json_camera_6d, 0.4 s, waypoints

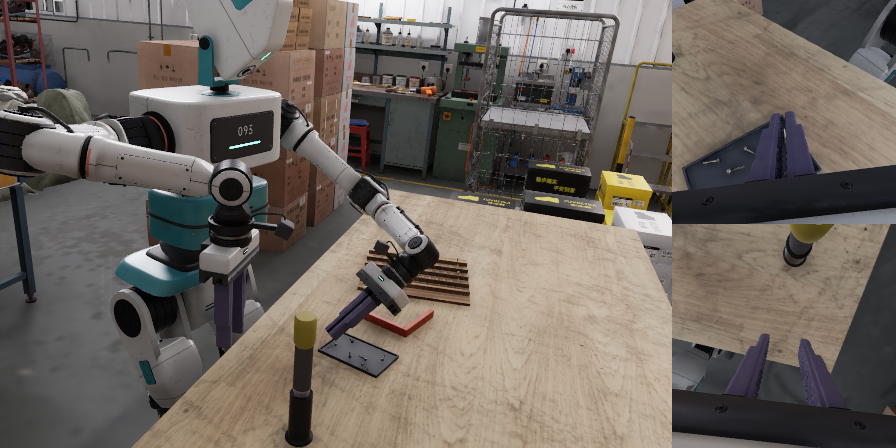R -176 180 924, -8 94 35, -23 32 -92, 38. L -4 232 1207, -75 66 -7, -46 -44 77, 6. Base. Camera 678, 7 -94 -35
{"right": {"position": [-0.176, 0.180, 0.924], "rotation": [0.970, 0.149, -0.193, -0.232, 0.320, -0.918], "gripper": 0.038}, "left": {"position": [-0.004, 0.232, 1.207], "rotation": [-0.474, -0.608, -0.637, -0.463, -0.442, 0.768], "gripper": 0.006}, "base": [0.000, 0.000, 0.000]}

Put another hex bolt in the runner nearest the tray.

{"right": {"position": [-0.176, 0.180, 0.924], "rotation": [0.970, 0.150, -0.193, -0.232, 0.320, -0.918], "gripper": 0.038}, "left": {"position": [-0.005, 0.252, 1.213], "rotation": [-0.471, -0.613, -0.634, -0.465, -0.439, 0.769], "gripper": 0.008}, "base": [0.000, 0.000, 0.000]}
